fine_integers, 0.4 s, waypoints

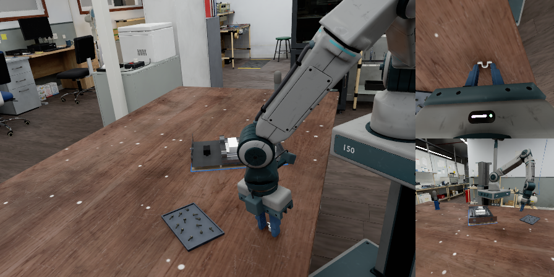R 474 -43 15, -17 -3 -98, -20 98 0, 27. Base. Camera 864 394 497, -45 -80 -40, -85 52 -7
47350,-4258,1457,2937,-29528,235,2698,0,0,0

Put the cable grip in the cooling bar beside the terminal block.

47339,-4276,1469,2939,-29530,238,2298,5,0,-6
